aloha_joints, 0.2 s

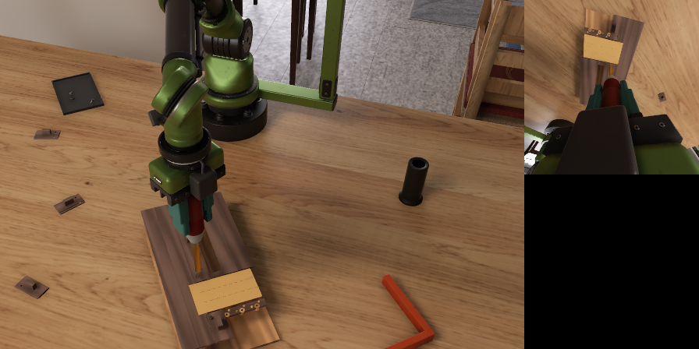R joints 0 36 24 68 -43 95 -66, 490 119 201, 0 0 -100, 86 -51 0, 31. Camera 1050 395 856, -70 -21 -68, -29 96 1
[0.008, 0.626, 0.418, 1.186, -0.743, 1.654, -1.158, 0.33]

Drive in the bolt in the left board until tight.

[0.009, 0.625, 0.419, 1.186, -0.743, 1.654, -1.159, 0.00]
